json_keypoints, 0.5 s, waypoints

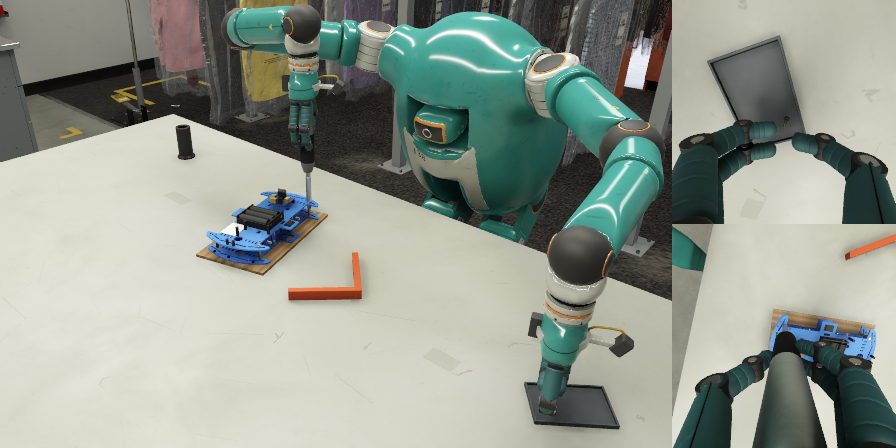R 426 -136 190, 0 0 -100, 88 47 0, 21, tips 0 -19 145, 12 20 146, -12 18 146. L 608 521 27, 0 0 -100, 95 31 0, 14, tips 0 16 129, 12 -15 131, -12 -15 131. Base. Camera 1273 739 651, -64 -60 -48, -68 73 0
{"right": {"points": [426.8, -136.4, 310.5, 408.2, -145.7, 190.5, 444.2, -126.3, 190.4], "thumb": [0.0, -18.8, 144.7], "index": [11.5, 20.1, 146.4], "middle": [-11.5, 18.3, 145.9]}, "left": {"points": [608.2, 520.7, 147.2, 623.8, 526.0, 27.1, 591.5, 515.2, 27.3], "thumb": [0.0, 16.3, 129.5], "index": [11.5, -14.9, 130.6], "middle": [-11.5, -14.8, 130.6]}, "base": [0.0, 0.0, 0.000]}

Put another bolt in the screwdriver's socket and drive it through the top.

{"right": {"points": [427.2, -136.4, 301.3, 414.9, -141.9, 181.3, 437.8, -129.6, 181.2], "thumb": [0.0, 7.8, 131.8], "index": [11.5, -2.5, 138.0], "middle": [-11.5, -2.5, 136.9]}, "left": {"points": [608.2, 520.7, 147.3, 623.7, 526.0, 27.2, 591.5, 515.3, 27.3], "thumb": [0.0, 16.7, 129.5], "index": [11.5, -15.1, 131.0], "middle": [-11.5, -14.3, 130.8]}}
